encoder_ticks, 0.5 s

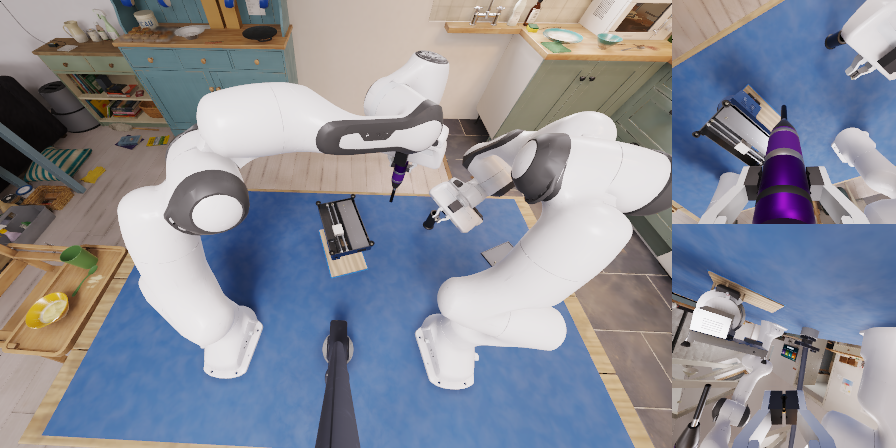R joints -17 16 -1 131 36 90 1, 436 -356 173, -46 77 -45, -73 -61 -30, 2. L joints 32 20 26 82 -8 80 34, 452 -169 411, 0 -1 -100, -42 -91 1, 37. Camera -89 3 901, 55 2 -83, 4 -100 0
1855,2232,2032,3534,2463,3073,2064,2,2411,2275,2347,2986,1954,2953,2430,37

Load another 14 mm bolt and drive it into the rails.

1889,2219,2080,3591,2699,3102,2237,6,2412,2275,2347,2984,1954,2955,2430,0
